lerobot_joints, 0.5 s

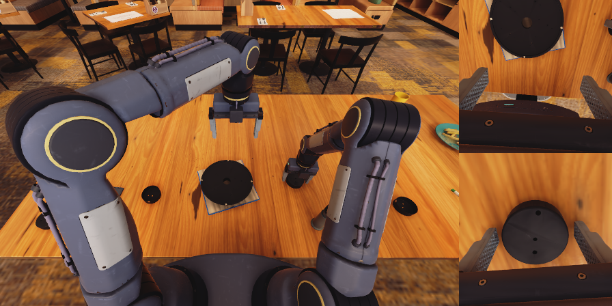R joints -4 46 -23 96 -6 36 -1, 488 -289 18, 1 0 -100, -11 -99 0, 90. L joints -41 34 -5 71 -13 88 39, 445 -17 341, -1 0 -100, 0 -100 0, 110. Torso joints 479. Base. Head 0 50. Camera 50 -1 728, 64 0 -77, 0 -100 0
{"right_j1.pos": -4.0, "right_j2.pos": 46.2, "right_j3.pos": -22.8, "right_j4.pos": 96.3, "right_j5.pos": -5.8, "right_j6.pos": 35.6, "right_j7.pos": -1.4, "right_grip.pos": 82, "left_j1.pos": -41.4, "left_j2.pos": 33.8, "left_j3.pos": -4.7, "left_j4.pos": 70.8, "left_j5.pos": -13.3, "left_j6.pos": 87.9, "left_j7.pos": 39.1, "left_grip.pos": 100, "t1.pos": 479.1, "forward.pos": 0.0, "left.pos": 0.0, "turn_left.pos": 0.0, "pan.pos": 0.1, "tilt.pos": 50.3}

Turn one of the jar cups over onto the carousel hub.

{"right_j1.pos": -3.9, "right_j2.pos": 46.3, "right_j3.pos": -22.7, "right_j4.pos": 96.3, "right_j5.pos": -5.8, "right_j6.pos": 35.6, "right_j7.pos": -1.4, "right_grip.pos": 45, "left_j1.pos": -41.4, "left_j2.pos": 33.8, "left_j3.pos": -4.7, "left_j4.pos": 70.8, "left_j5.pos": -13.3, "left_j6.pos": 87.9, "left_j7.pos": 39.1, "left_grip.pos": 100, "t1.pos": 479.1, "forward.pos": 0.0, "left.pos": -0.2, "turn_left.pos": 0.0, "pan.pos": 0.0, "tilt.pos": 50.3}
